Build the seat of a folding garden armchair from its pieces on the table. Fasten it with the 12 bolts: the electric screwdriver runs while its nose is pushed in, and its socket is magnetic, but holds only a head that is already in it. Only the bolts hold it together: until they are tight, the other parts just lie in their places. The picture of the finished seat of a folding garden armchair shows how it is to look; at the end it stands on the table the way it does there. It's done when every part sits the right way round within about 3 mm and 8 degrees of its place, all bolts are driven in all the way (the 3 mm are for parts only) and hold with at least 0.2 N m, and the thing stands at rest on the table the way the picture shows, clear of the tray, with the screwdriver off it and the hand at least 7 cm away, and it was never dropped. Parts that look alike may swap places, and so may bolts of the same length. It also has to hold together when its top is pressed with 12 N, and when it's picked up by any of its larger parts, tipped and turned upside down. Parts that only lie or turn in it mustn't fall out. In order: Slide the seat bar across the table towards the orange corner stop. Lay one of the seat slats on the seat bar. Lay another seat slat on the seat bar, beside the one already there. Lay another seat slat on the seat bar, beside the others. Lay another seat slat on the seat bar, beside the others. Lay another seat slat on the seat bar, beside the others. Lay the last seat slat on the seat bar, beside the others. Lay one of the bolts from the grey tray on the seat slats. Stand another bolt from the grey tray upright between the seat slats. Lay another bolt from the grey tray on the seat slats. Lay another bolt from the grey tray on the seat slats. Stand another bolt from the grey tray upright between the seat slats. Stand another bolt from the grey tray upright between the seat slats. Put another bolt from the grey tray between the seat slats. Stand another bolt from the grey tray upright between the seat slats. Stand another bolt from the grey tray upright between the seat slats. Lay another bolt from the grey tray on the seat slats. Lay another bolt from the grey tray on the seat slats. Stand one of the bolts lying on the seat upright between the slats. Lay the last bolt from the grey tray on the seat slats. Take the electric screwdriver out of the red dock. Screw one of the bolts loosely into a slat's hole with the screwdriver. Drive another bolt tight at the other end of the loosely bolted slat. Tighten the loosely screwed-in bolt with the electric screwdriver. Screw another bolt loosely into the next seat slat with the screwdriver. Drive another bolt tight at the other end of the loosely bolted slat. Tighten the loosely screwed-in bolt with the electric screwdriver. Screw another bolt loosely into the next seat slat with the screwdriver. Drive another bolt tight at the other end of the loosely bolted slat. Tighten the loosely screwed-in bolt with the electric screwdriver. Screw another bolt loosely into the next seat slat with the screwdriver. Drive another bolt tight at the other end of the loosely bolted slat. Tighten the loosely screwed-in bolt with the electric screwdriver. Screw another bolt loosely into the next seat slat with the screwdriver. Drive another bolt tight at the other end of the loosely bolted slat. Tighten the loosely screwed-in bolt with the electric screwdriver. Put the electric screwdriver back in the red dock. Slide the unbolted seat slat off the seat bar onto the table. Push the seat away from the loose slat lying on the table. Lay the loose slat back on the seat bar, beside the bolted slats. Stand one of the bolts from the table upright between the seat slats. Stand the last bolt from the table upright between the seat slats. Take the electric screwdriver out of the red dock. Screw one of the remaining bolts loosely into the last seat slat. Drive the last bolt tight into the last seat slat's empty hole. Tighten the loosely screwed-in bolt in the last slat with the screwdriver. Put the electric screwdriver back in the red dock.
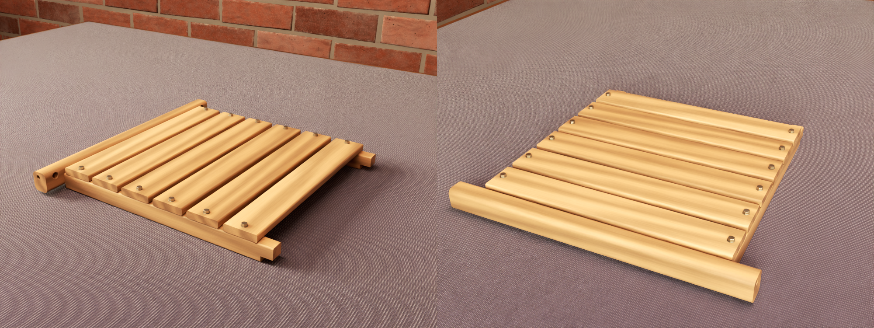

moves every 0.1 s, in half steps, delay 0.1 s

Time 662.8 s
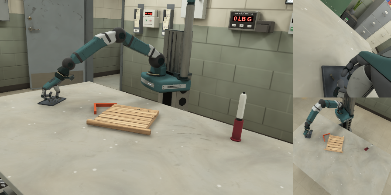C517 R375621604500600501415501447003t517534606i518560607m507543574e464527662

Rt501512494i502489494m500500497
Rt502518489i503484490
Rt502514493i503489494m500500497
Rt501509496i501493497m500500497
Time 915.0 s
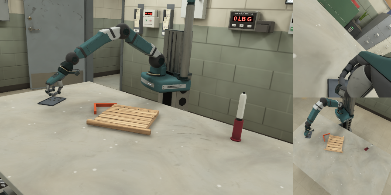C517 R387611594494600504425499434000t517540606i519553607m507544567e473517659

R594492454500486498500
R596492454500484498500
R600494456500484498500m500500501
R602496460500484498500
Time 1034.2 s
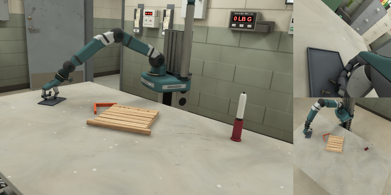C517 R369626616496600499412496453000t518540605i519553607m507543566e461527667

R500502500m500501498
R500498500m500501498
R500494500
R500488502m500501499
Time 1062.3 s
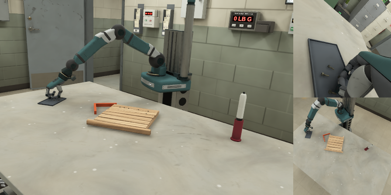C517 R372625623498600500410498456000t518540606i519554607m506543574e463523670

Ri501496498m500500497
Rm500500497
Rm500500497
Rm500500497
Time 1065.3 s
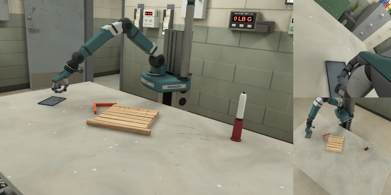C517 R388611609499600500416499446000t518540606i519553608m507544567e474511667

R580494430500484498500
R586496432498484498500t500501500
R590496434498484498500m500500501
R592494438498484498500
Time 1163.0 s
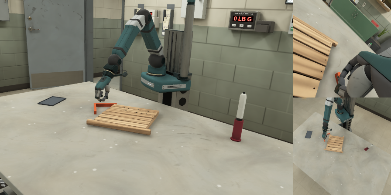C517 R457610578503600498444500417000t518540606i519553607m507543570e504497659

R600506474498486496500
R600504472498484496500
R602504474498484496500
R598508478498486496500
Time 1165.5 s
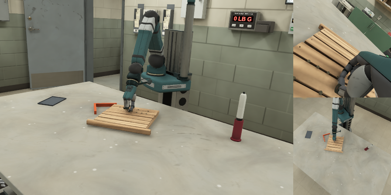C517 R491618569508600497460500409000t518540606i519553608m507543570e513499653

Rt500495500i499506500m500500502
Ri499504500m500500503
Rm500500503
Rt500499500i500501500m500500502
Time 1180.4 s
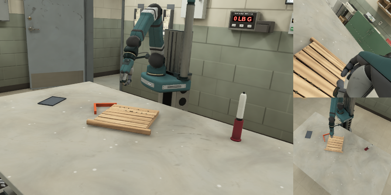C517 R485584572502600503465503406003t518534606i518560608m507543574e517488671

R506534496
R510556494500496502500
R514570492498494502500
R516578494498492504500
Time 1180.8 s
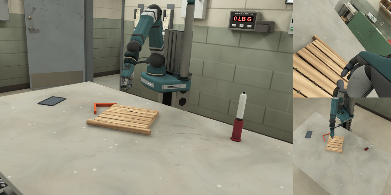C517 R487594570501600503468503405003t518534606i518560608m507543574e516491666

R516584494496494504500
R514580494496494502500
R512572494498496502500
R508558496
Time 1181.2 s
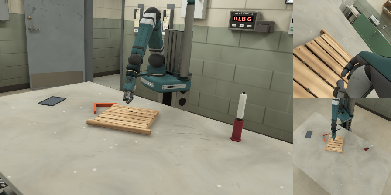C517 R489608569499600501472501404003t518534606i518560608m507543574e515494659

R502546500
R500532500
R500520500
R500510500
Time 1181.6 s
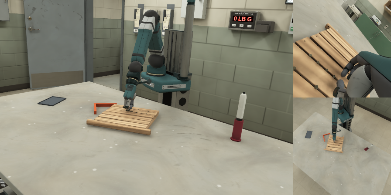C517 R490617569498600501472501404003t518534606i518560608m507543574e513499653

R500506500
R500504500
hold
hold
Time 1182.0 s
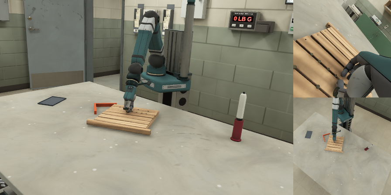C517 R490619569498600501472501404003t518534606i518560608m507543574e513499652

R500500502
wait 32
R500502500
hold
hold
hold
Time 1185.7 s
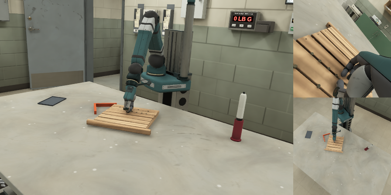C517 R490619569498600501472501404002t518534606i518560608m507543574e513500652

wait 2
Rt499502500i500498500
Rt500502499i500498499m500500499
Rt500503499i500497499m500500497
hold
Rm500500497
Rt500501500i500499500m500500497
Rm500500497
Rt500501500i500499500m500500497
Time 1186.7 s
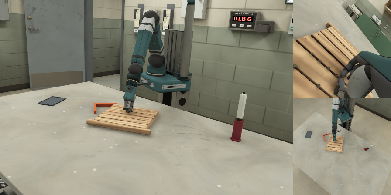C517 R490619569498600501472501404000t518537605i519557607m507544570e513500652

Rt500501500m500500497
Ri500499500m500501498
Rt500502500i500499500
Ri500499500
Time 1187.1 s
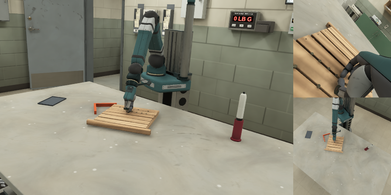C517 R490619569498600501472501404000t518538605i519556607m507544567e513500652

Ri500499500
Ri500499500
Rt500501500i500499500
Ri500499500
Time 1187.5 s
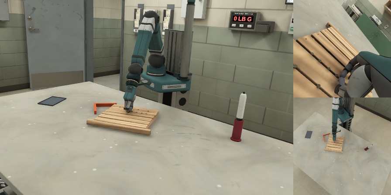C517 R490619569498600501472501404000t518539606i519555607m507544566e513500652

Ri500499500
Rt500501500i500499500
Rt500502499
Ri500499499
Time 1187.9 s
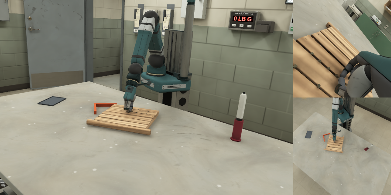C517 R490619569498600501472501404000t518540606i519554607m507544566e513500652

Ri500498499
hold
Rt500501500i500499500
Ri500499500
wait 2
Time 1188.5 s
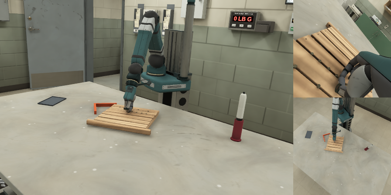C517 R490619569498600501472501404000t518541605i519554607m507544566e513500652

R500498500
Rt500499500i500501500m500499501
Rt500497500i500503500m500500502
Rt499493501i499506501m500499507
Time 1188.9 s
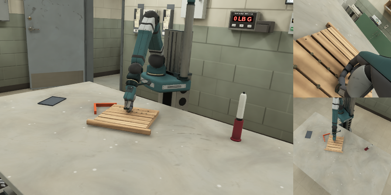C517 R490619569498600501472501404000t518540606i519554607m507544567e513499652

Rt500493501i499506501m499500506
Rm500500505
Rm500500502
hold
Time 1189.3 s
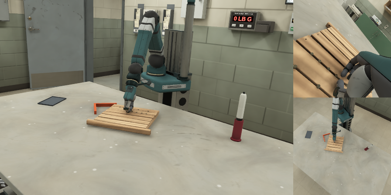C517 R490619569498600501472501404004t518533606i518560608m506543574e513499652

hold
R496490500
R490478502500502500500
R486470504
R486470504500502500500
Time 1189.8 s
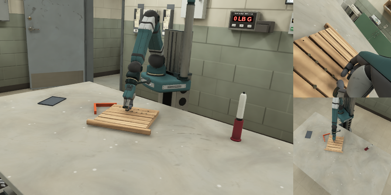C517 R489616569498600501471500404004t518533606i518561608m506543574e513499653

R490480504500502500500
R496490502
hold
hold
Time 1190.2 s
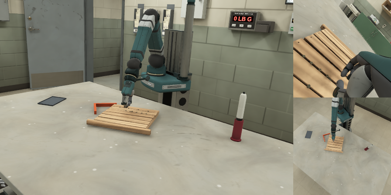C517 R487612570498600501470500405004t518533606i518561608m506543574e513497656

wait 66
R506512498494498502500
R514526496488496504500
R516530496488496504500
R512524498490498502500
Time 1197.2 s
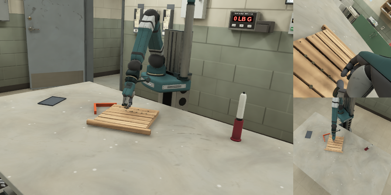C517 R488615569497600497472496404004t518533606i518561608m506543574e513498655

R506516498
R502512498
R500506496
R500502496
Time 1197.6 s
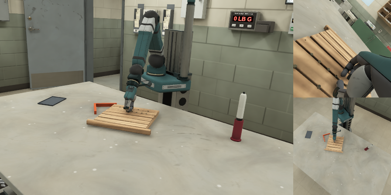C517 R490619568496600493472492404004t518533606i518561608m506543574e513499652

R500502494
R498500494
R498500494
R498502496
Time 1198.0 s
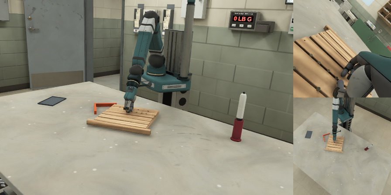C517 R490619567496600493472492404004t518533606i518561608m506543574e513500652

R498502496t499500500
R498502496
R498502496
hold
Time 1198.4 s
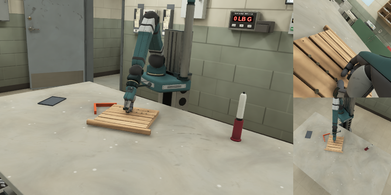C517 R490619566496600493472492404004t517533606i518561608m506543574e513500651

Rt500500501
hold
hold
hold
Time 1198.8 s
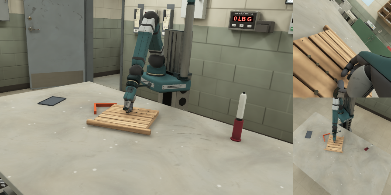C517 R490619566496600493472492404004t517533606i518561608m506543574e513500651

hold
hold
Rt501500501
hold
hold
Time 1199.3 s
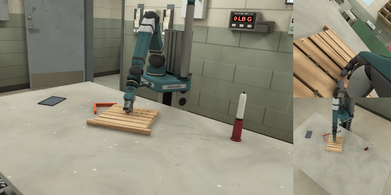C517 R489619566496600493472492404004t517533606i518561608m506543574e513500651

hold
hold
hold
hold
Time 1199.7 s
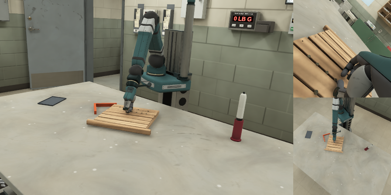C517 R489619566496600493472492404003t518534606i518561608m506543574e513500651

hold
hold
Rt500499501
hold
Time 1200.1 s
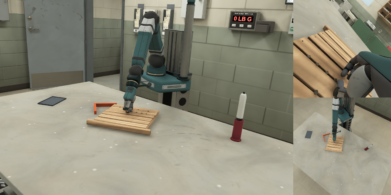C517 R489619566496600493472492404003t518534606i518561608m506543574e513500651

hold
hold
hold
hold
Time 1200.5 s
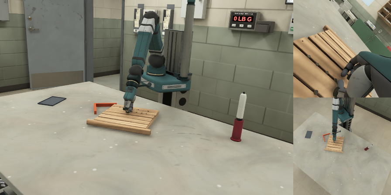C517 R489619566496600493472492404003t518534607i518561608m506543574e513500651

Rt500498500
hold
hold
hold
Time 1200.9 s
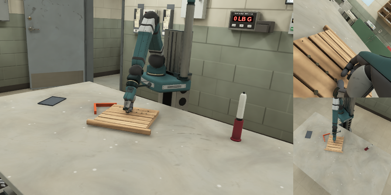C517 R489619566496600493472492404004t518533606i518561608m506543574e513500651

hold
hold
Rt500499501
hold
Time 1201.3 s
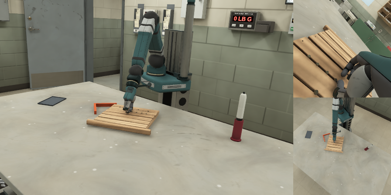C517 R489619566496600493472492404004t518533606i518561608m506543574e513500651

hold
hold
hold
hold
hold
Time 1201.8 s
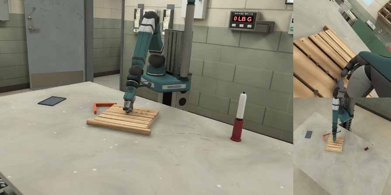C517 R489619566496600493472492404004t518533606i518561608m506543574e513500651

hold
hold
hold
hold
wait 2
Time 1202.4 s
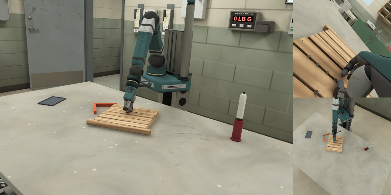C517 R489619566496600493472492404004t518533606i518561608m506543574e513500651

hold
hold
hold
hold
hold
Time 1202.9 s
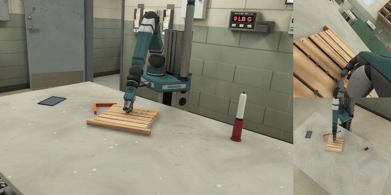C517 R489619566496600493472492404004t518533606i518561608m506543574e513500651

hold
Rt500498500
hold
Rt500499500
hold
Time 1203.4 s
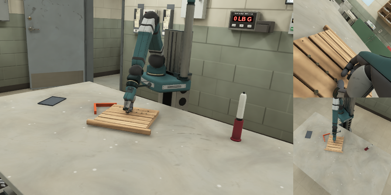C517 R489619566496600493472492404004t518533605i518560608m506543574e513500651

Rt500500499
hold
Rt500500499
Rt500500502
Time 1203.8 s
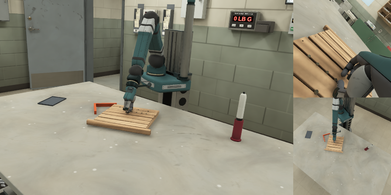C517 R489619566496600493472492404004t518533605i518561608m507543574e513500651

hold
hold
Rt500500501
hold
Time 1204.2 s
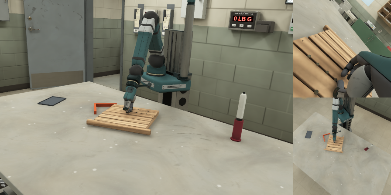C517 R490619566496600493472492404004t518533606i518561608m507543574e513500651

R500492500
R500480502
R496454504
R488430506500502500500
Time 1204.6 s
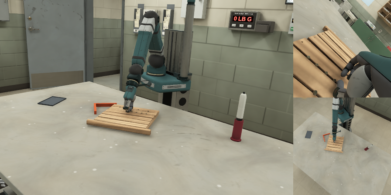C517 R490617566496600493472492404004t518533607i518561608m507543574e513499652

R468422518500508500500
R446430534500514500500
R430438546502516500500
R420442550502518500500
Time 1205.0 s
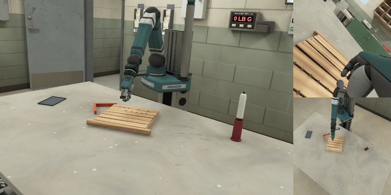C517 R484603570496600493468492406004t518533607i518561608m507543574e514493662

R418444550502520500500
R416444550502520500500
R418448554502520500500
R420454560502520500500
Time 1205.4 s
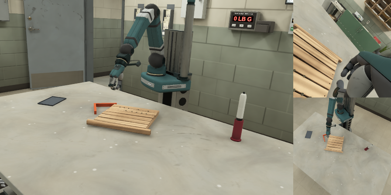C517 R468591580495600494455493411004t518533607i518561608m507543574e513489673

R420458566502522500500
R420458568502522500500
R422464572502522500500
R424472578502524500500
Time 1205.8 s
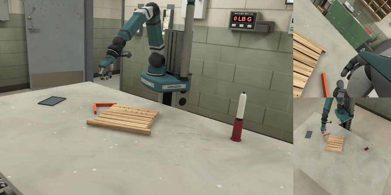C517 R450581594495600496441494420004t518533607i518561608m507543574e514486683

R426484584502524500500
R426494586502524500500
R428498590502524500500
R432498590502524500500
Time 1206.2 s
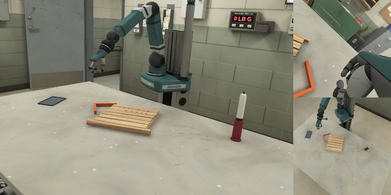C517 R438578608495600497429495429004t518533607i518561608m507543574e514485687

R434498594502524500500
R436500596502526498500
R440500600502526498500
R448500602500524500500
